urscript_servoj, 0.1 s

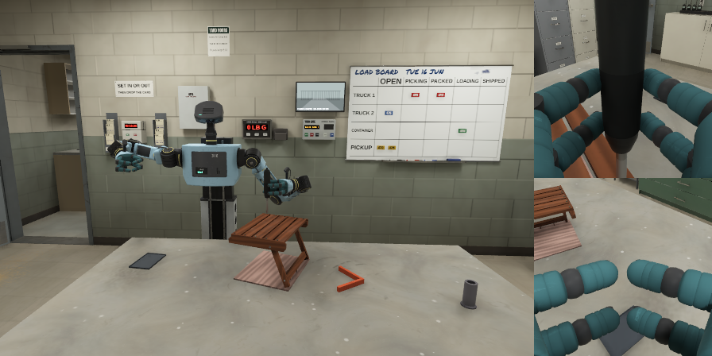R joints 66 112 -57 130 149 -33 41, 443 -271 410, 66 67 -34, 71 -71 -1, 5, tips 19 -11 109, 19 10 109, -19 10 109, -19 -10 109. L joints -20 28 48 118 122 -77 29, 393 340 316, 62 -79 0, -79 -62 0, 21, tips 19 19 130, 19 -18 130, -19 -19 130, -19 19 130. Torso joints 689. Base. Camera 1825 425 625, -98 -6 -18, -6 100 0
servoj([1.1543, 1.9592, -0.9916, 2.2691, 2.6062, -0.5752, 0.7126]) # right
rq_move(244) # right
set_thumb([0.019, -0.011, 0.109]) # right
set_index([0.019, 0.010, 0.109]) # right
set_middle([-0.019, 0.010, 0.109]) # right
set_ring([-0.019, -0.010, 0.109]) # right
servoj([-0.3558, 0.4961, 0.8311, 2.0516, 2.1366, -1.3505, 0.4993]) # left
rq_move(208) # left
set_thumb([0.019, 0.019, 0.130]) # left
set_index([0.019, -0.018, 0.130]) # left
set_middle([-0.019, -0.019, 0.130]) # left
set_ring([-0.019, 0.019, 0.130]) # left
set_torso([0.689])
set_base([0.000, 0.000, 0.0000])

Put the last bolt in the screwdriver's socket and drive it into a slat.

servoj([1.1549, 1.9599, -0.9925, 2.2694, 2.6069, -0.5752, 0.7115]) # right
rq_move(245) # right
servoj([-0.3574, 0.4915, 0.8282, 2.0489, 2.1347, -1.3518, 0.4920]) # left
rq_move(242) # left
set_thumb([0.019, -0.003, 0.121]) # left
set_index([0.019, 0.016, 0.111]) # left
set_middle([-0.019, 0.017, 0.108]) # left
set_ring([-0.019, -0.016, 0.109]) # left
set_base([0.000, 0.000, 0.0002])
